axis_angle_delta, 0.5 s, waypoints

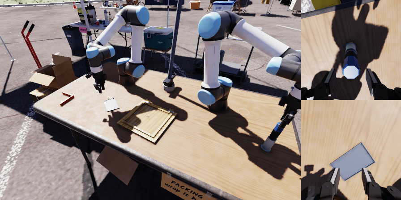R 433 -359 151, 0 0 -100, -96 -28 0, 41. L 341 731 217, 0 0 -100, 98 -21 0, 55. Camera 1122 430 773, -70 -39 -60, -47 88 -3

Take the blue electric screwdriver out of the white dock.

right position: 0.0 0.0 0.0
left position: 0.0 0.1 -5.4; rotation: -0.27 0.11 -0.96 0.5
